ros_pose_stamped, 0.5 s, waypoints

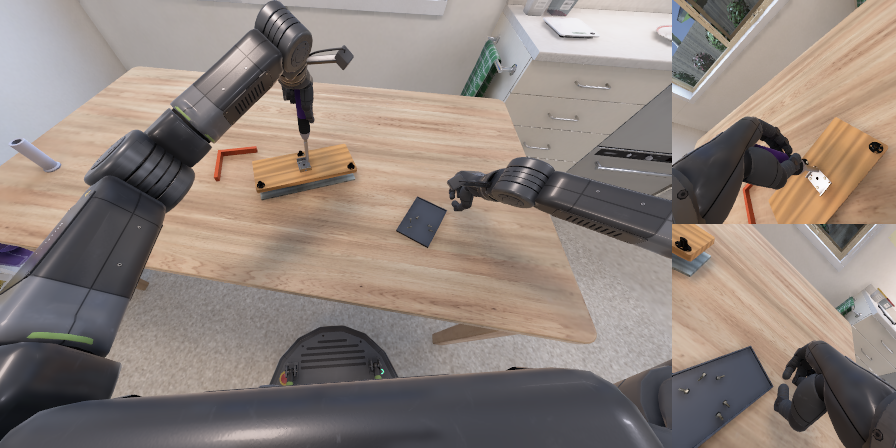R 471 -352 57, 0 0 -100, 99 -12 0, 1, tips 17 36 106, 18 59 108, 7 44 74, -10 40 66, -21 39 60. L 659 40 203, -4 6 -100, -100 7 4, 7, tips 32 -42 120, 23 -62 124, 6 -65 125, -11 -42 56, -22 -42 51. Base. Head -3 53. Camera 109 -7 555, 53 -3 -85, -6 -100 0
right_pose: {position: {x: 0.4710, y: -0.3524, z: 0.0571}, orientation: {x: -0.750, y: -0.662, z: -0.002, w: 0.002}}
right_gripper: {position: 0.0006}
right_thumb: {thumb_x: 0.0171, thumb_y: 0.0356, thumb_z: 0.1060}
right_index: {index_x: 0.0182, index_y: 0.0587, index_z: 0.1078}
right_middle: {middle_x: 0.0065, middle_y: 0.0437, middle_z: 0.0743}
right_ring: {ring_x: -0.0099, ring_y: 0.0402, ring_z: 0.0661}
right_little: {little_x: -0.0211, little_y: 0.0387, little_z: 0.0596}
left_pose: {position: {x: 0.6592, y: 0.0402, z: 0.2028}, orientation: {x: -0.681, y: 0.731, z: 0.036, w: 0.007}}
left_gripper: {position: 0.0070}
left_thumb: {thumb_x: 0.0322, thumb_y: -0.0415, thumb_z: 0.1197}
left_index: {index_x: 0.0234, index_y: -0.0618, index_z: 0.1245}
left_middle: {middle_x: 0.0059, middle_y: -0.0653, middle_z: 0.1252}
left_ring: {ring_x: -0.0114, ring_y: -0.0424, ring_z: 0.0562}
left_little: {little_x: -0.0219, little_y: -0.0420, little_z: 0.0506}
base: {forward: 0.0000, left: 0.0000, turn_left: 0.000}
head: {pan: -0.059, tilt: 0.922}

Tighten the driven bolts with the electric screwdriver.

right_pose: {position: {x: 0.4712, y: -0.3526, z: 0.0568}, orientation: {x: -0.750, y: -0.662, z: -0.001, w: 0.002}}
right_gripper: {position: 0.0008}
right_thumb: {thumb_x: 0.0172, thumb_y: 0.0354, thumb_z: 0.1061}
right_index: {index_x: 0.0182, index_y: 0.0586, index_z: 0.1078}
right_middle: {middle_x: 0.0065, middle_y: 0.0437, middle_z: 0.0744}
right_ring: {ring_x: -0.0099, ring_y: 0.0402, ring_z: 0.0658}
right_little: {little_x: -0.0210, little_y: 0.0386, little_z: 0.0596}
left_pose: {position: {x: 0.6618, y: 0.0426, z: 0.2010}, orientation: {x: -0.680, y: 0.731, z: 0.048, w: -0.005}}
left_gripper: {position: 0.0337}
left_thumb: {thumb_x: 0.0224, thumb_y: -0.0205, thumb_z: 0.1247}
left_index: {index_x: 0.0234, index_y: -0.0702, index_z: 0.1250}
left_middle: {middle_x: 0.0059, middle_y: -0.0720, middle_z: 0.1253}
left_ring: {ring_x: -0.0100, ring_y: -0.0413, ring_z: 0.0612}
left_little: {little_x: -0.0215, little_y: -0.0399, little_z: 0.0543}
base: {forward: -0.0001, left: -0.0001, turn_left: 0.000}
